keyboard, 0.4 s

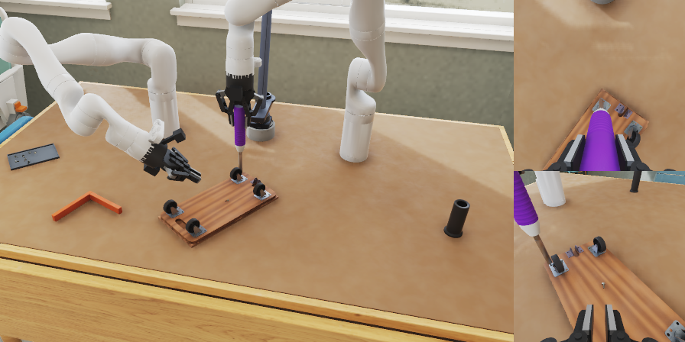R -174 756 1058, 76 64 10, 13 0 -99, 12. L -46 656 1190, -2 100 -1, 98 2 -22, 36. Camera 868, 0 57 82, 100 0 0

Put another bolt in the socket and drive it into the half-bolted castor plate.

L> f1 s1 x9
